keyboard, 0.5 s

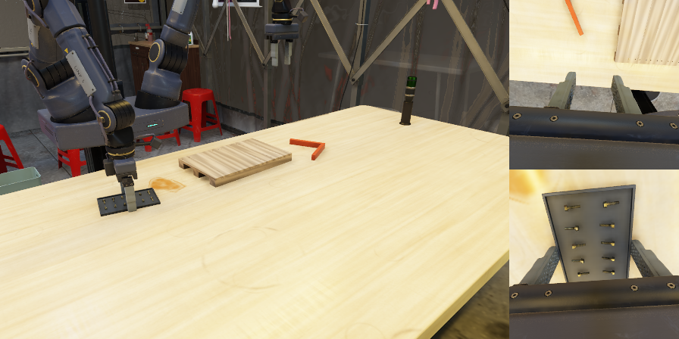R -333 465 888, 0 100 0, 44 0 -90, 96. L 90 176 1332, 0 100 0, -77 0 -63, 48. Base. Camera 477, 0 40 92, 100 0 0

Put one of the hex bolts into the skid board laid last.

R> r18 s1 e3 x10
